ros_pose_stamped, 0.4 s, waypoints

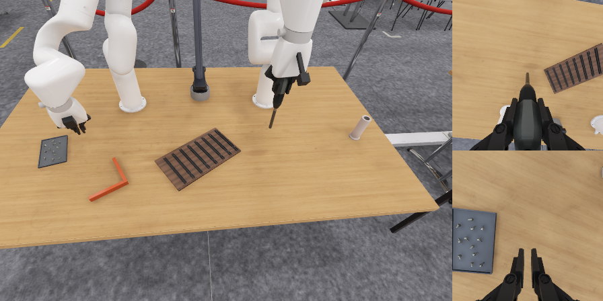R 304 -478 847, -23 -6 -97, -37 93 3, 11. L 409 248 1097, 0 0 -100, 13 -99 0, 30. Camera 1005 -18 1514, -63 11 -77, 11 99 6
right_pose: {position: {x: 0.3040, y: -0.4784, z: 0.8468}, orientation: {x: 0.190, y: -0.975, z: 0.009, w: 0.118}}
right_gripper: {position: 0.0108}
left_pose: {position: {x: 0.4093, y: 0.2483, z: 1.0968}, orientation: {x: -0.998, y: -0.066, z: -0.001, w: 0.001}}
left_gripper: {position: 0.0296}

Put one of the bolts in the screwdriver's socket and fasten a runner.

right_pose: {position: {x: 0.2946, y: -0.5779, z: 0.8263}, orientation: {x: 0.158, y: -0.974, z: 0.025, w: 0.159}}
right_gripper: {position: 0.0103}
left_pose: {position: {x: 0.4306, y: 0.1276, z: 1.0966}, orientation: {x: -0.990, y: -0.143, z: -0.002, w: 0.000}}
left_gripper: {position: 0.0000}
